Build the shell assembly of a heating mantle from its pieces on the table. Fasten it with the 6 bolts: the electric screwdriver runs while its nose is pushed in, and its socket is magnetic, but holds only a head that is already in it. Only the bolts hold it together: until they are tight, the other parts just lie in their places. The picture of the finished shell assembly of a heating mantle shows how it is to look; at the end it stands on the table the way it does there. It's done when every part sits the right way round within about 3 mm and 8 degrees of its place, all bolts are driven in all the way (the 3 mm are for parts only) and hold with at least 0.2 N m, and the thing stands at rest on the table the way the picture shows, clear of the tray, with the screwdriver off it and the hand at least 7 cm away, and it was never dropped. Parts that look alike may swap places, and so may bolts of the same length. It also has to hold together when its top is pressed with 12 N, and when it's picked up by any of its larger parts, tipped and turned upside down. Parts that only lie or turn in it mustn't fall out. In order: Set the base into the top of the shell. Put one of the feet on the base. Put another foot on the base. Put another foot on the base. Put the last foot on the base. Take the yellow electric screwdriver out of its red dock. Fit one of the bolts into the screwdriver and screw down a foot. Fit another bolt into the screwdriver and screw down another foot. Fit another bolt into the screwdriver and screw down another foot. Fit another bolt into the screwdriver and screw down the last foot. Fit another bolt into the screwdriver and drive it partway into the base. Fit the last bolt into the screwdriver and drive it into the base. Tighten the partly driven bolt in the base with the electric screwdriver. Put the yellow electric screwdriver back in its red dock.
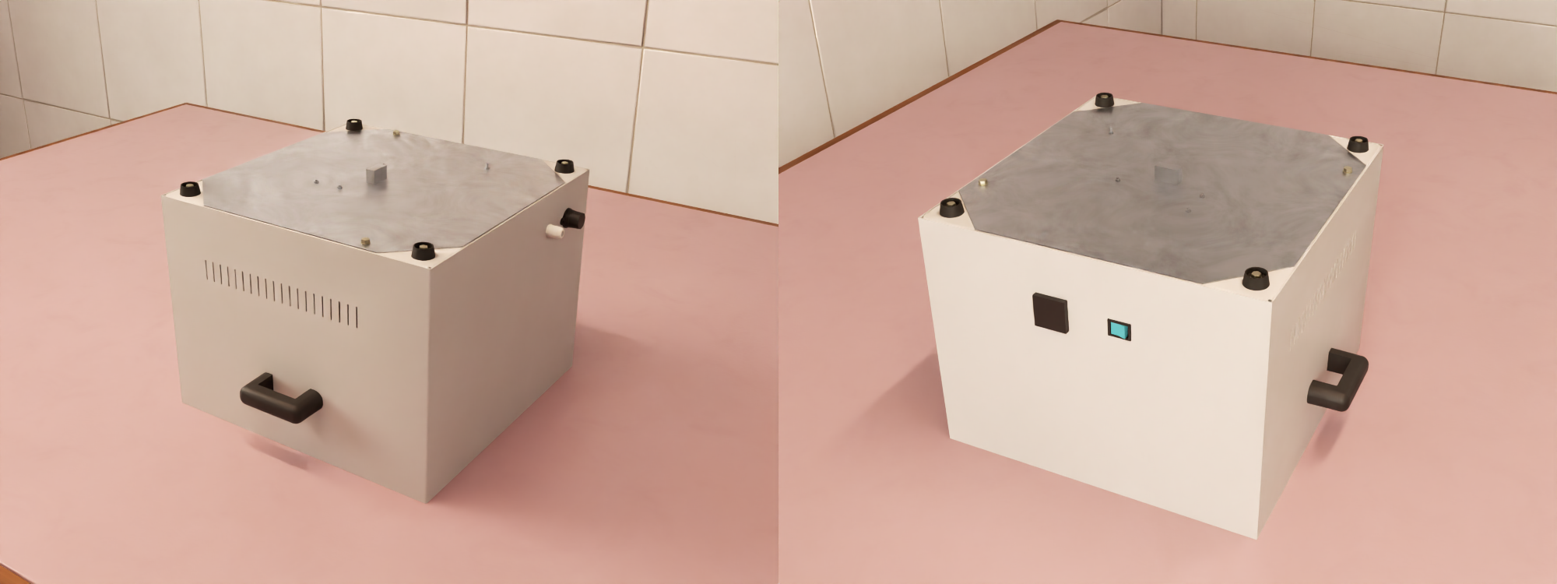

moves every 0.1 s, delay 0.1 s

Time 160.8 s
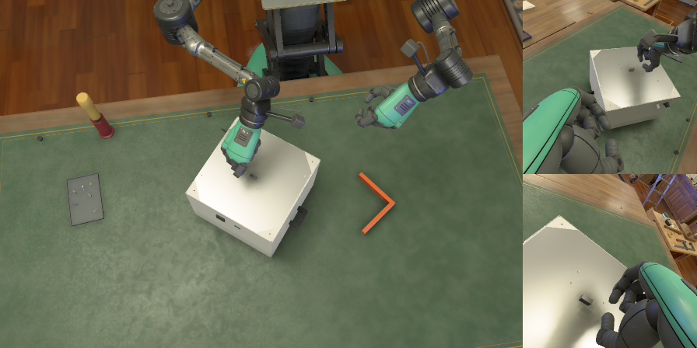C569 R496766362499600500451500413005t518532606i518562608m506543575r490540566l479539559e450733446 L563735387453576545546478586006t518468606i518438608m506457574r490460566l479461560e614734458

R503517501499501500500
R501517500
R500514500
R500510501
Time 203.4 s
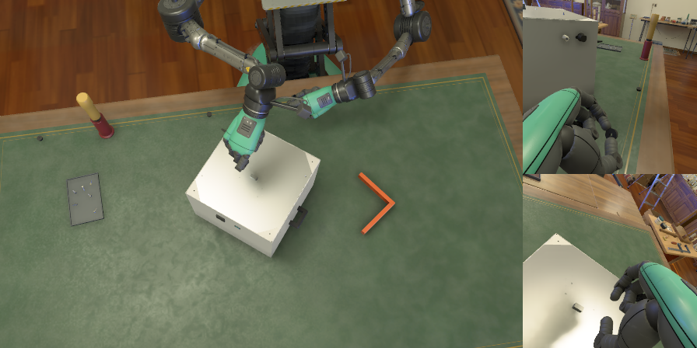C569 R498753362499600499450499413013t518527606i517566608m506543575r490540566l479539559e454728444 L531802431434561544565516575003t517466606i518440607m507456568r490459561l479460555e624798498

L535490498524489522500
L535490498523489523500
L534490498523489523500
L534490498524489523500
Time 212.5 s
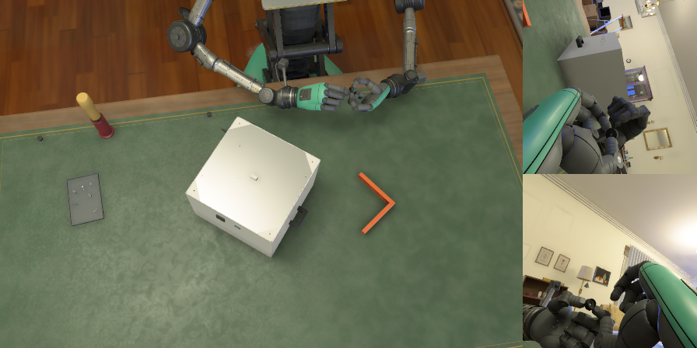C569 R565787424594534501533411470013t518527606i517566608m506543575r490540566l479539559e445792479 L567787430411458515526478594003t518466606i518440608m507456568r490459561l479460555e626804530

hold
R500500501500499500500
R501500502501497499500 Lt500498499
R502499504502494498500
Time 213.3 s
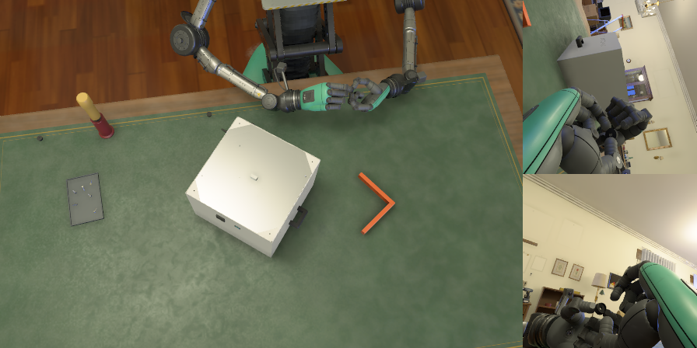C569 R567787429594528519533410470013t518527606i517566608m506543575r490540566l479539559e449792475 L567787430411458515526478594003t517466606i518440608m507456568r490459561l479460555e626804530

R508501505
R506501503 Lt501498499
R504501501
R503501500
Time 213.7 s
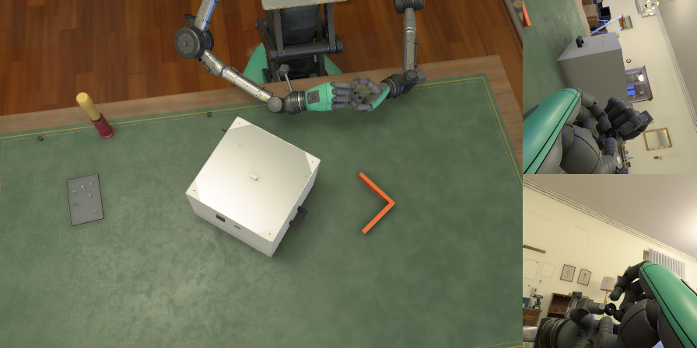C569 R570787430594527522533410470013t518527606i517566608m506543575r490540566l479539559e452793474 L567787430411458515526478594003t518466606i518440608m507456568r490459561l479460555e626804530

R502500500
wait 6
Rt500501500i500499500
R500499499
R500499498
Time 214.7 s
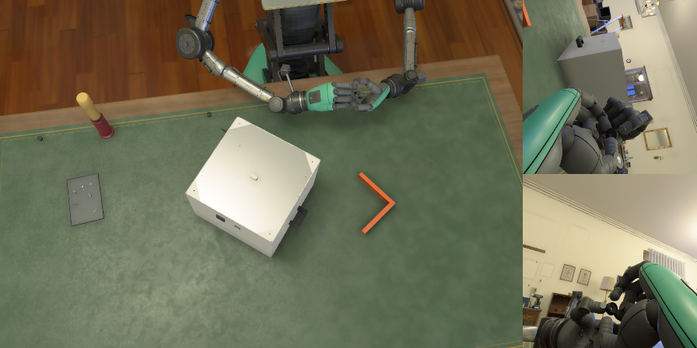C569 R571788430594527522533410470012t518528606i517566608m506543575r490540566l479539559e452793474 L567787430411458515526478594003t518466606i518440608m507456568r490459561l479460555e626804530

Rt500505500i501495500
Ri501495500
R500499500i501495500 Lt500498499
Ri501495500
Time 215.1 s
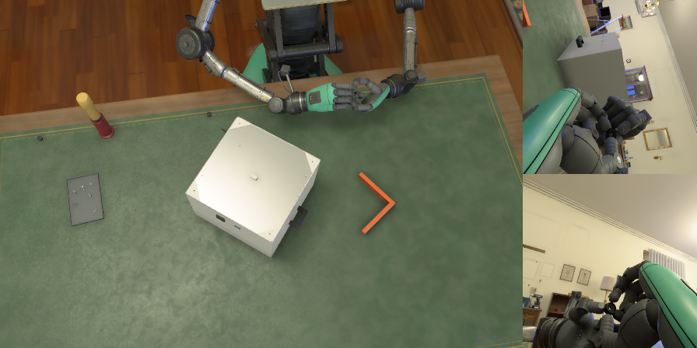C569 R571787430594527522533410470006t518532606i518562608m506543575r490540566l479539559e452793474 L567787430411458515526478594003t518466606i518440608m507456568r490459561l479460555e626804530

Ri500495500
Rt500502500i500500499
Rt500499500i500498499
Rt500500499i500497498m500500497r500501498l500500498
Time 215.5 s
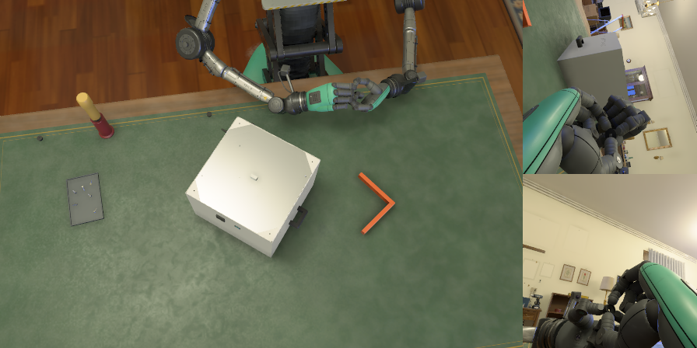C569 R571787430594527522533410470004t518533607i518560608m506543575r490540566l479539559e452793474 L567787430411458515526478594003t517466606i518440608m507456568r490459561l479460555e626804530

Rr500500497
Rt500502499m500500497l500500497
Rm500500497r500500497
Rm500500497l500501498
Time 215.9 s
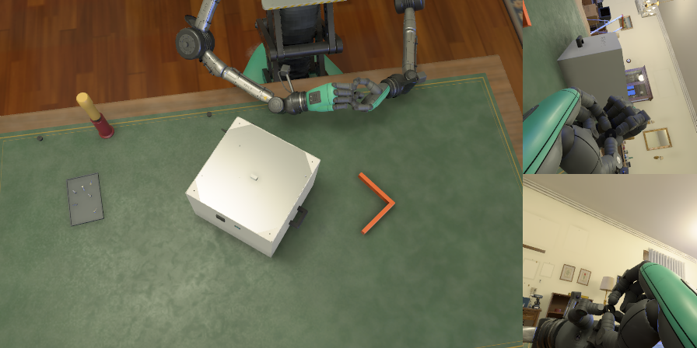C569 R571787430594527522533410470004t518532606i518559608m507543572r490540563l479539557e452793474 L567787430411458515526478594003t517466606i518440608m507456568r490459561l479460555e626804530

hold
Rr500501499
Rt500501499 Lt500499500i500501500
Lt500501500i500499500
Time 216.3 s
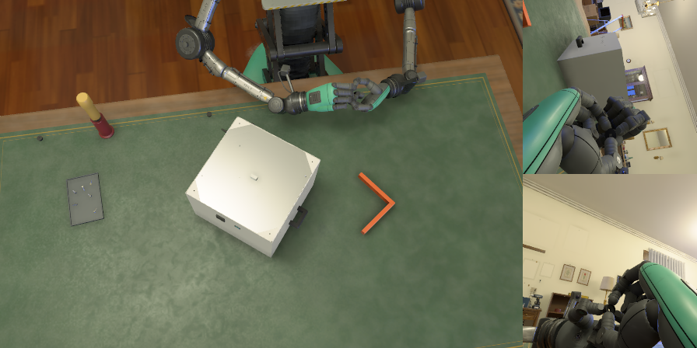C569 R571787430594527522533410470003t518533606i518559608m507543569r490541561l479540555e452793474 L567787430411458515526478594003t517466606i518440608m507456568r490459561l479460555e626804530

Lt500502500i500498500
Lt500503501i500497500
Lt500503500i499497500
Lt500505501i499495500m500500502r500500502l500500502
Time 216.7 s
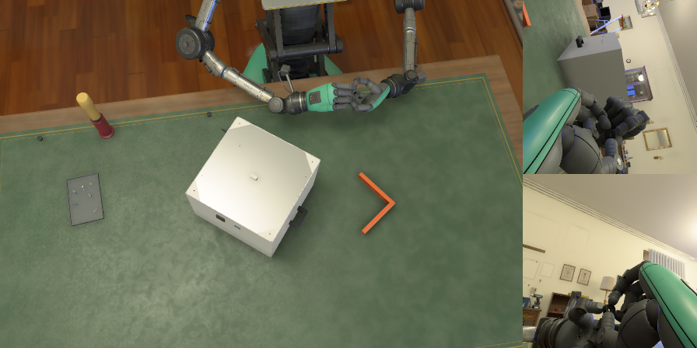C569 R571787430594527522533410470003t518533606i518559608m507543569r490541561l479540555e452793474 L567787430411458515526478594007t517468607i518437608m506456568r490459561l479460555e626804530

Lm500500504r500501503l500501502
Rm500501499 Lt500503500m500500505l500501503
Lr500501503
L501500500m500500502l500500502
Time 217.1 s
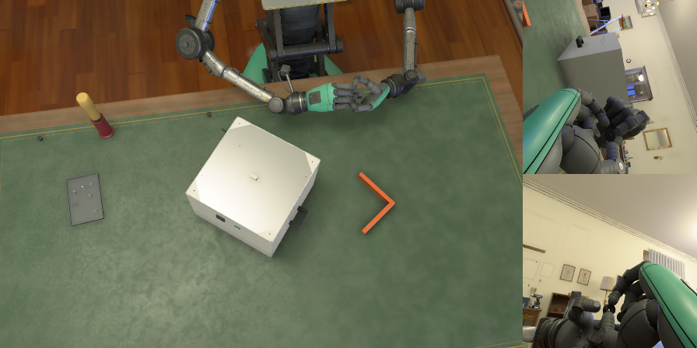C569 R571787430594527522533410470004t518533606i518559608m507544568r490541561l479540555e452793474 L567787430411458515526478594012t517472607i517433608m506457573r490460564l479461558e626804530

Ri501496498 L503501500m500500501r500500502l500500502
L506502500
L511504500m500500501
L516506500
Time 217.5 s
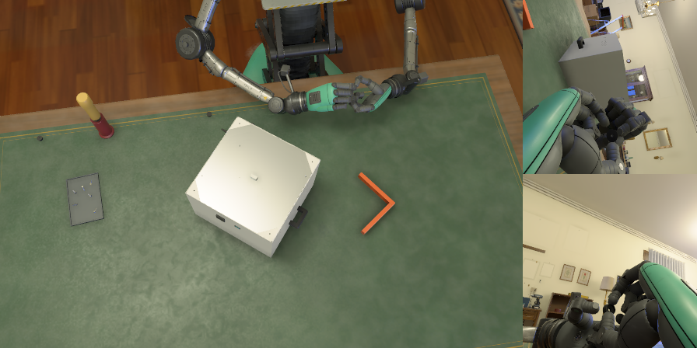C569 R571787430594527522533410470004t518533606i518559608m507544568r490541561l479540555e452793474 L569787430411458515526478594013t517472606i517433608m506457574r490460566l479461559e626804530

L521508500
L521508501
L513505501
hold
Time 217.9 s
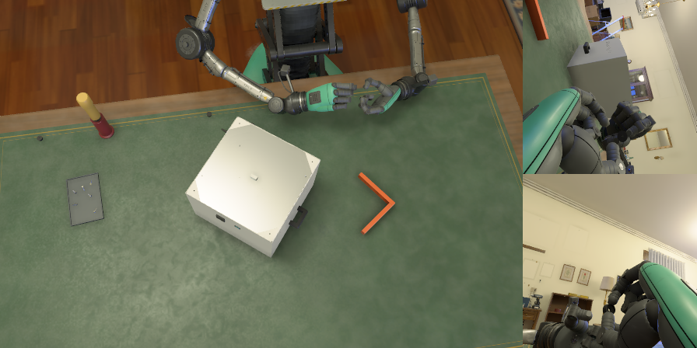C569 R571787430594527522533410470004t518533606i518559608m507544568r490541561l479540555e452793474 L577791430411458515526478594013t517472606i517433608m507457574r490460566l479461560e627803531

L500500500
hold
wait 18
R499498500
R497492499500502501500
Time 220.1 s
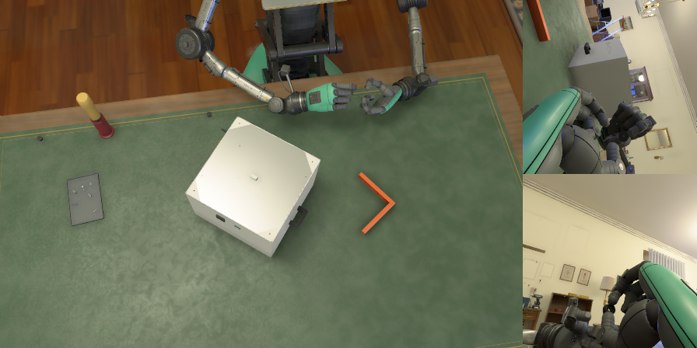C569 R570787430594527522533410470004t518533606i518559608m507544568r490541561l479540555e452793474 L577791430411458515526478594013t517472606i517433608m507457574r490460566l479461560e627803531

R491485495499508502500
R478479488496519504500
R467476483494528505500
R463474480494532507500
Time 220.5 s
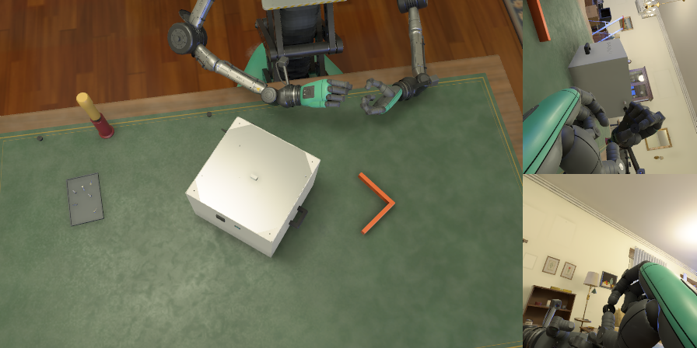C569 R562779424595532498530410467004t518533606i518559608m507544568r490541561l479540555e443790480 L577791430411458515526478594013t517472606i517433608m506457574r490460566l479461560e627803530

R463475479495533508500
R463476477496533509500
R462478475497532509500
R461479472499531510500e485486504
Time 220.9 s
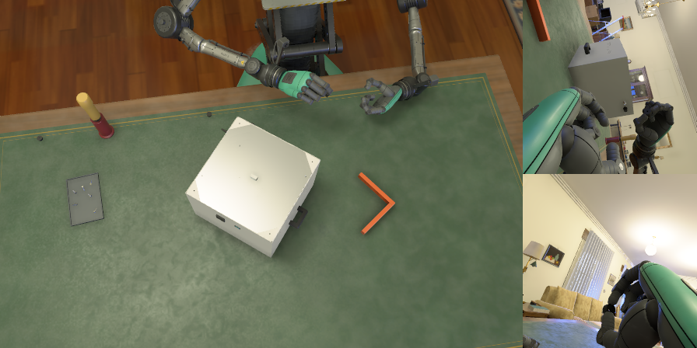C569 R548771414582541459525412461004t518533606i518559608m507544568r490541561l479540555e435788488 L577791430411458515526478594013t517472606i517433608m506457574r490460566l479461560e627803531

R460482471501529511500
R460485471503528511500
R460488471505527511500
R459491470507526511500
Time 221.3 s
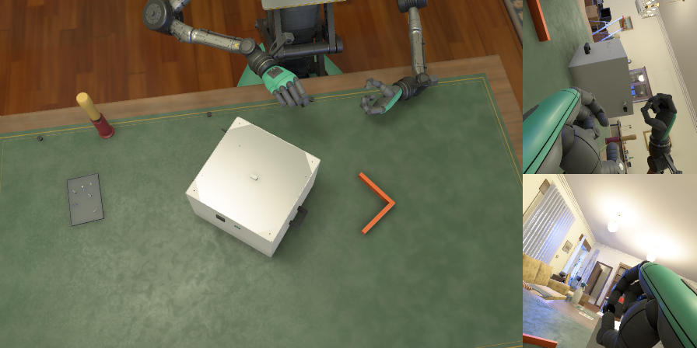C569 R531765401552553433520416450004t518533606i518559608m507544568r490541561l479540555e429780487 L577791430411458515526478594013t517472606i517433608m507457574r490460566l479461560e627803531

R459494469509524511500
R458497468511521510500
R457498467513519509500
R456498466515518509500e503484478
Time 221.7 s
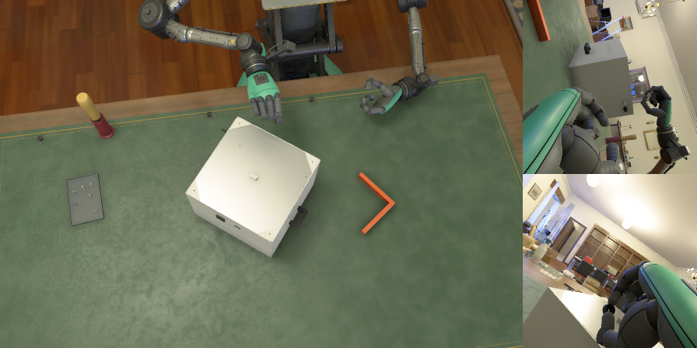C569 R510763385517570430512428431004t518533606i519559608m507544568r490541561l479540555e428772478 L577791430411458515526478594013t517472606i517433608m506457574r490460566l479461560e627803531

R458498466516515508500
R458499466517512507500i500497499
R457500466519509505500
R455500465519506504500
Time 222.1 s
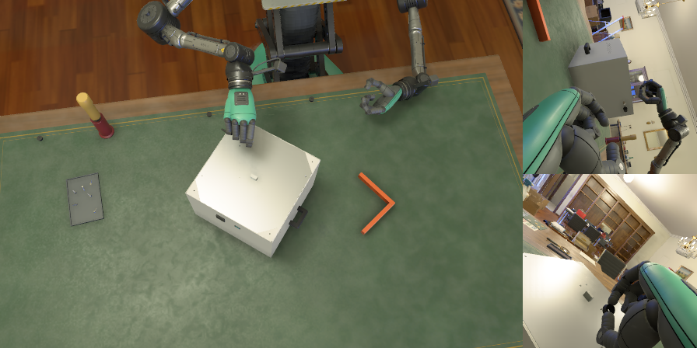C569 R491764371497586449505449414004t518533606i518559608m507544568r490541561l479540555e431766469 L577791430411458515526478594013t517472606i517433608m507457574r490460566l479461560e627803531

R455501465519503503500
R456502466520501501500
R456502467520499500500
R455502467519495499500
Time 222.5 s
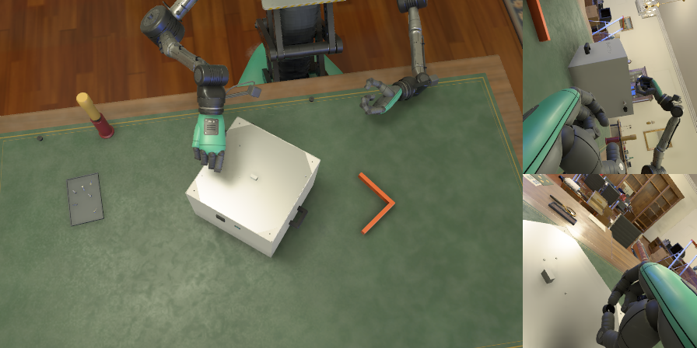C569 R473765358494597476504476403003t518533606i518559608m507544568r490541561l479540555e436760460 L577791430411458515526478594013t517472606i517433608m507457574r490460566l479461560e627803531

R456504468517492497500
R462508472515492496500
R472512479511494497500
R485513489506496499500t499501500
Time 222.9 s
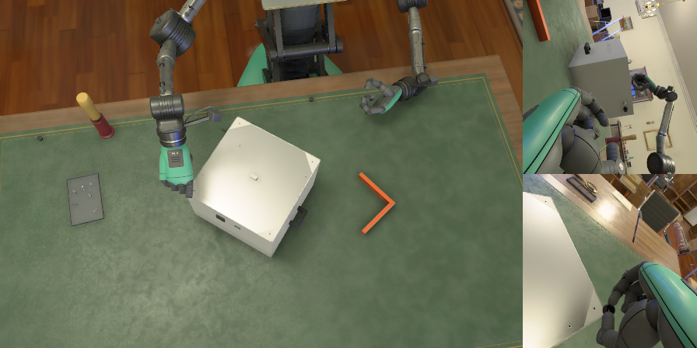C569 R458768347501600499514499401003t518533606i518558608m507544568r490541561l479540555e447751449 L577791430411458515526478594013t517472606i517433608m506457574r490460566l479461560e627803531

R495512496
R498508499t499501499
R499503500499501501500t500502499i501496499
hold
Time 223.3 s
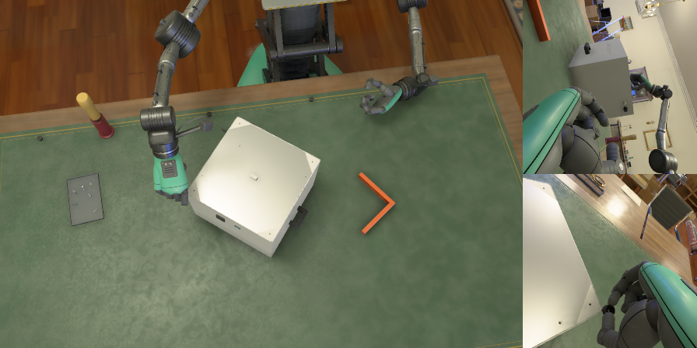C569 R456772346500600500516500401003t517533606i518558608m507544568r490541561l479540555e448751448 L577791430411458515526478594013t517472606i517433608m507457574r490460566l479461560e627803531

hold
hold
Ri500497498
hold
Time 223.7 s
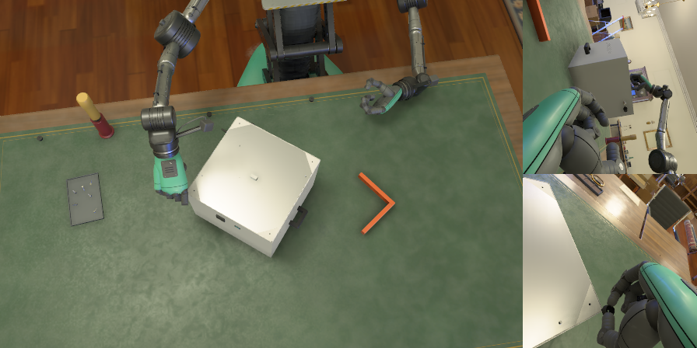C569 R456772346500600500515500401003t517533607i519558609m507544568r490541561l479540555e448751448 L577791430411458515526478594013t517472606i517433608m507457574r490460566l479461560e627803531

hold
hold
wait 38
Rt501502498i501497499
hold
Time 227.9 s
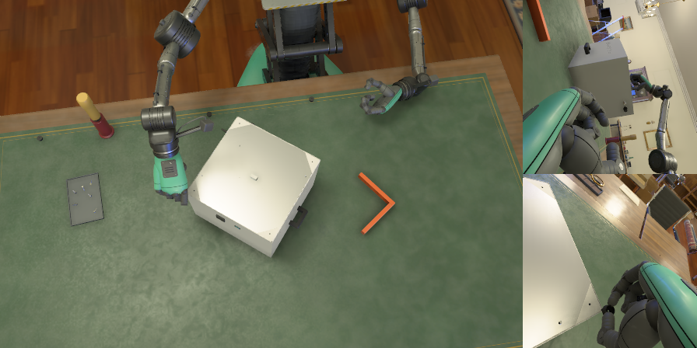C569 R456772346500600500515500401003t517533607i518558609m507544568r490541561l479540555e448751448 L577791430411458515526478594013t517472606i517433608m506457574r490460566l479461560e627803531

hold
hold
hold
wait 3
R503500500
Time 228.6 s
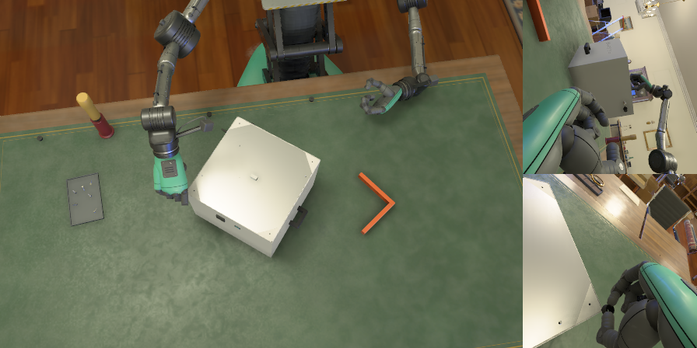C569 R456772346500600500515500401003t518533606i519558609m507544568r490541561l479540555e448751448 L577791430411458515526478594013t517472606i517433608m506457574r490460566l479461560e627803531

R506500501
R511501502
R513502502t499502499
R512505501499500500500i500497498
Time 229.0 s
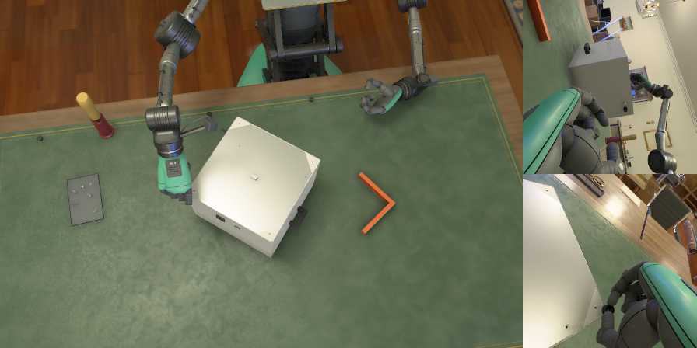C569 R460772347500600500515500401003t518533606i519558609m507544568r490541561l479540555e448752448 L577791430411458515526478594013t517472606i517433608m507457574r490460566l479461560e627803531

R508505501
R503504500t500502499
R500503500
hold
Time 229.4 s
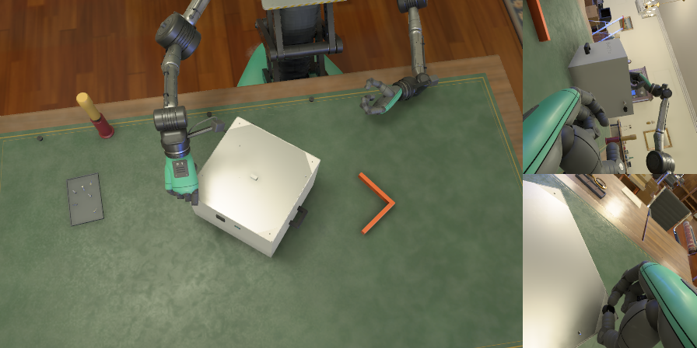C569 R462774347500600499515499401003t517533606i518558609m507544568r490541561l479540555e448754449 L577791430411458515526478594013t517472606i517433608m506457574r490460566l479461560e627803531

hold
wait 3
R500501500
R500502500
R500503501
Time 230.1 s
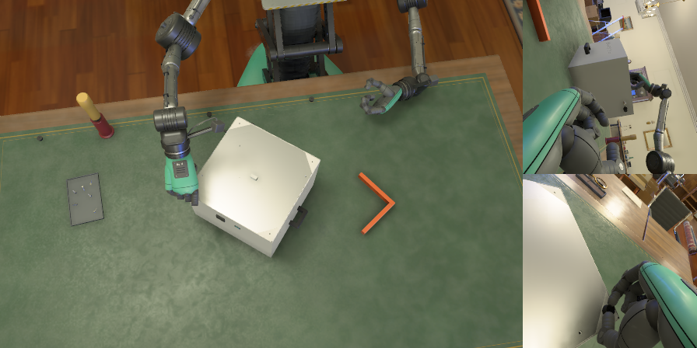C569 R462775347500600499515499401003t517533606i518558609m507544568r490541561l479540555e448754449 L577791430411458515526478594013t517472606i517433608m507457574r490460566l479461560e627803531

R500503501
R500503500
R500499500
hold
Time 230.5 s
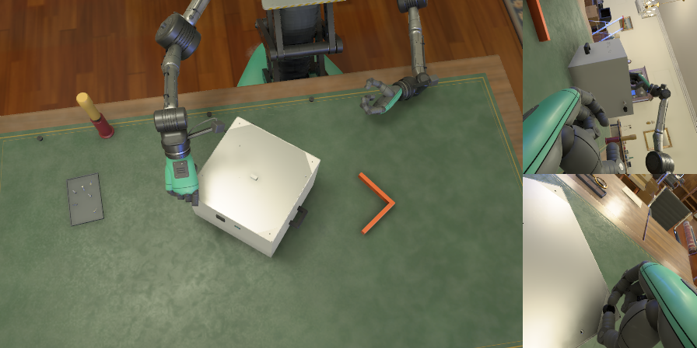C569 R462775347500600499515499401003t517534606i518559609m507544568r490541561l479540555e447755449 L577791430411458515526478594013t517472606i517433608m507457574r490460566l479461560e627803531

hold
hold
hold
hold
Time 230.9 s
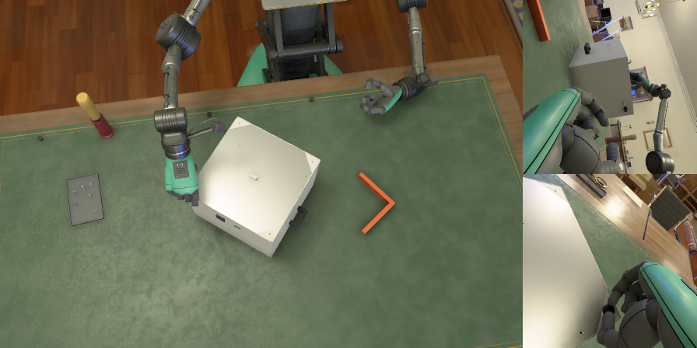C569 R462775347500600499515499401003t517534606i518558608m507544568r490541561l479540555e448754449 L577791430411458515526478594013t517472606i517433608m507457574r490460566l479461560e627803531

hold
hold
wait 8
Rt500501499i500498499
Rt499500500i500499500
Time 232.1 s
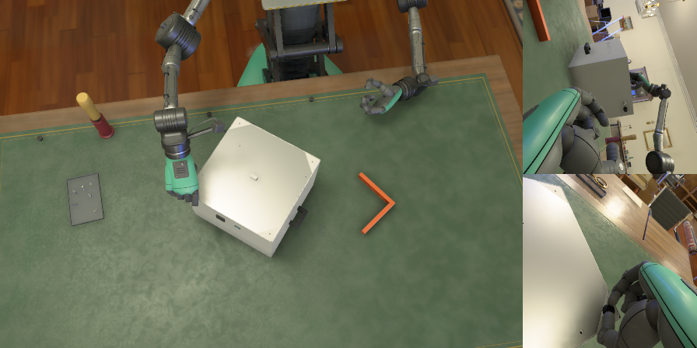C569 R462775347500600499515499401003t517534606i518558608m507544568r490541561l479540555e448754449 L577791430411458515526478594013t517472606i517433608m507457574r490460566l479461560e627803531

Rt500499500i500501500
Rt500498500i500502500
Rt501497501i500503500
Rt500496500i499503500
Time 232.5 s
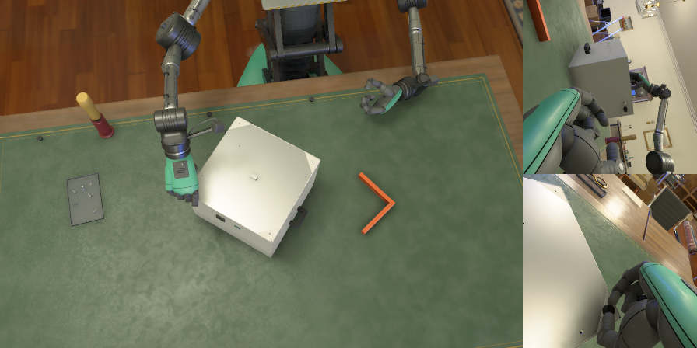C569 R462775347500600499515499401006t517532606i518560609m507544568r490541561l479540555e448754449 L577791430411458515526478594013t517472606i517433608m507457574r490460566l479461560e627803531

R500499501i499505500m500500502r500500502l500500501
Ri499504499m500499504r500499503l500500502
Rm500499505
Ri500501499r500499503l500500502
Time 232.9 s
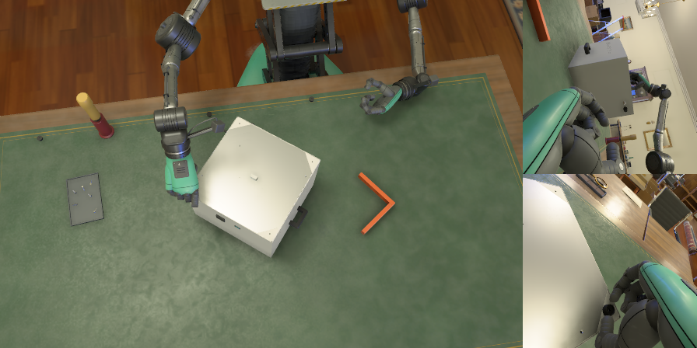C569 R462775347500600499515499401011t517529606i517565608m507544571r490541563l479540557e447754449 L577791430411458515526478594013t517472606i517433608m507457574r490460566l479461560e627803531

R500499500m500500502l500499502
R500497500m500500501l500499502
R500493501
R500490501r500500501
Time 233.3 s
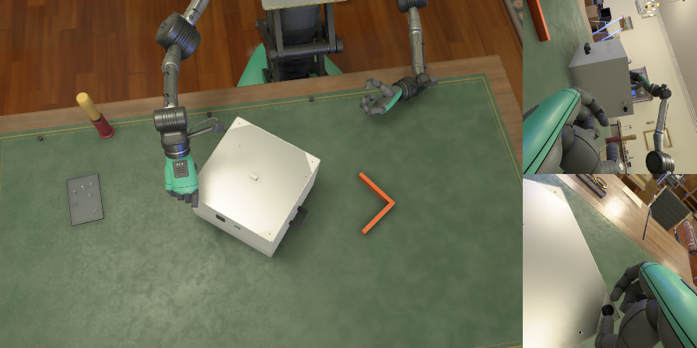C569 R462774347500600499515499401011t517529606i517565608m507543573r490540565l479539559e447754449 L577791430411458515526478594013t517472606i517433608m506457574r490460566l479461560e627803531

R496489500m500500501
R490490498
R486491497
R487494498
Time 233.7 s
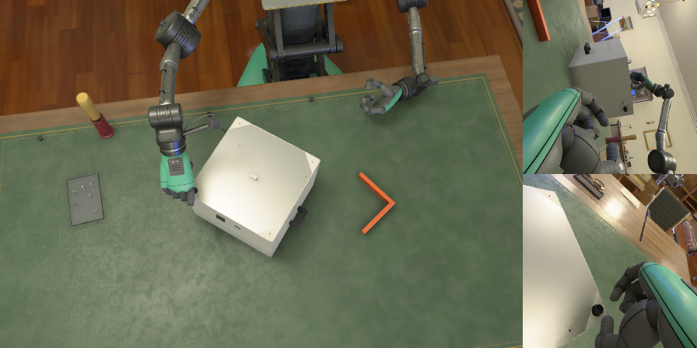C569 R459770346500600499515499401011t517529606i517565608m507543574r490540566l479539559e448751448 L577791430411458515526478594013t517472606i517433608m506457574r490460566l479461560e627803531

R491496499
hold
R499499500
hold
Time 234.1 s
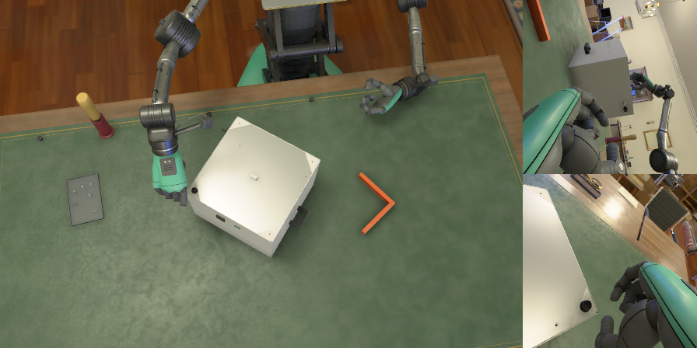C569 R456769346500600499515499401011t517529606i517565608m507543574r490540566l479539559e448750448 L577791430411458515526478594013t517472606i517433608m507457574r490460566l479461560e627803531

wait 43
L499500500499501499500
L498501500496502496500
L496502500491504492500i500501500
L492503500485507486500
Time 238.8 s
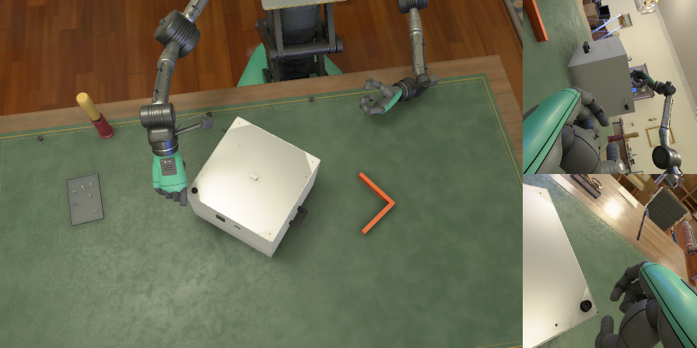C569 R456769346500600499515499401011t517529606i517565608m507543574r490540566l479539559e448750448 L576792430409464520528482594013t517472606i517433608m507457574r490460566l479461560e628803528

L489504501480510481500
L489504501478511478500
L488504501478511478500t500499500
L487504502478512478500
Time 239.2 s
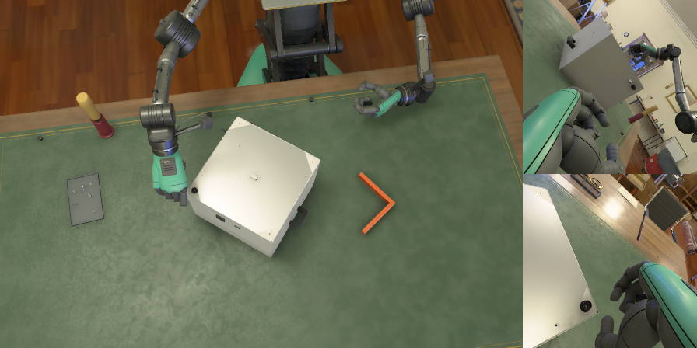C569 R456769346500600499515499401011t517529606i517565608m507543574r490540566l479539559e448750448 L572794431407495538538498593012t517472606i517434608m507457574r490460566l479461560e631801521

L486504503478512478500
L486504503478511478500
L486505503478511478500
L485505504477511479500
